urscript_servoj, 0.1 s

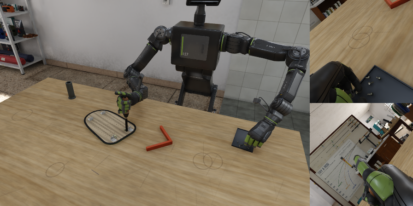R joints 31 31 -44 97 130 41 -8, 641 -158 198, 81 59 6, 57 -81 15, 0, tips 66 95 80, 21 33 69, 6 29 61, -11 27 61, -29 44 74. L joints 92 74 -122 90 -55 29 143, 463 384 17, -8 -13 -99, -87 50 0, 3, tips 18 -34 106, 18 -60 108, 6 -43 74, -10 -40 66, -21 -39 60. Torso joints 364. Base. Camera 1330 255 728, -78 -32 -54, -38 93 0
servoj([0.5374, 0.5431, -0.7688, 1.6850, 2.2679, 0.7230, -0.1341]) # right
rq_move(255) # right
set_thumb([0.066, 0.095, 0.080]) # right
set_index([0.021, 0.033, 0.069]) # right
set_middle([0.006, 0.029, 0.061]) # right
set_ring([-0.011, 0.027, 0.061]) # right
set_little([-0.029, 0.044, 0.074]) # right
servoj([1.6100, 1.2932, -2.1326, 1.5624, -0.9667, 0.5094, 2.4950]) # left
rq_move(247) # left
set_thumb([0.018, -0.034, 0.106]) # left
set_index([0.018, -0.060, 0.108]) # left
set_middle([0.006, -0.043, 0.074]) # left
set_ring([-0.010, -0.040, 0.066]) # left
set_little([-0.021, -0.039, 0.060]) # left
set_torso([0.364])
set_base([0.000, 0.000, 0.0000])

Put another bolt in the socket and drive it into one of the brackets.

servoj([0.5352, 0.5399, -0.7671, 1.6841, 2.2649, 0.7256, -0.1294]) # right
set_thumb([0.064, 0.095, 0.081]) # right
set_index([0.021, 0.035, 0.065]) # right
set_middle([0.005, 0.032, 0.058]) # right
set_ring([-0.012, 0.030, 0.057]) # right
set_little([-0.029, 0.044, 0.072]) # right
rq_move(248) # left
set_thumb([0.018, -0.034, 0.107]) # left
set_little([-0.021, -0.039, 0.059]) # left
set_base([0.000, 0.000, 0.0002])
